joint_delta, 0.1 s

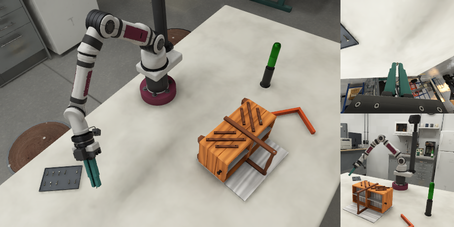R joints 82 42 100 65 33 -90, 179 -505 106, 51 -37 -77, 82 49 31, 6. Camera 645 -603 921, -44 45 -78, 77 64 -6

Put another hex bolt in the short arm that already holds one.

R448484504504508598497
